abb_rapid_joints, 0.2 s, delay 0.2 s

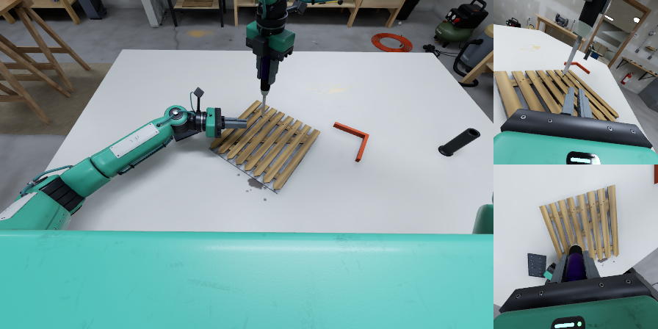R joints 118 17 -118 87 -61 75 99, 619 -49 255, 0 -1 -100, -64 -77 1, 30. L joints 41 38 -57 97 -55 39 -59, 578 18 108, 9 -98 -17, -96 -13 25, 7. Torso joints 578. Base. Camera 123 1 594, 52 0 -86, 1 -100 0
T_ROB_R: MoveAbsJ [118.2,16.8,-117.8,86.8,-61.3,74.8,99.3], vmax, fine, tool0;
T_ROB_R: g_MoveTo 29.6;
T_ROB_L: MoveAbsJ [40.9,37.8,-56.7,97.2,-55.1,39.4,-59.5], vmax, fine, tool0;
T_ROB_L: g_MoveTo 7.4;
Set_torso [578.0];
Set_base [0.0,0.0,0.0];

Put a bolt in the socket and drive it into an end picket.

T_ROB_R: MoveAbsJ [110.9,11.1,-119.1,68.0,-61.5,76.3,88.1], vmax, fine, tool0;
T_ROB_R: g_MoveTo 0.0;
T_ROB_L: MoveAbsJ [43.5,42.9,-60.4,95.6,-46.1,41.2,-34.4], vmax, fine, tool0;
T_ROB_L: g_MoveTo 8.7;
